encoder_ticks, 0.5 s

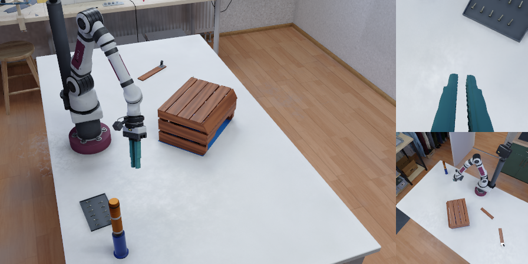R joints 59 16 131 -59 28 -51, 118 -350 133, -13 -41 -90, -52 80 -29, 11. Camera -82 -1475 1144, 28 74 -61, 94 -35 2
2719,2231,3534,1379,2372,1472,11

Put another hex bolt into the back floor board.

3010,2355,3379,1824,2354,916,11
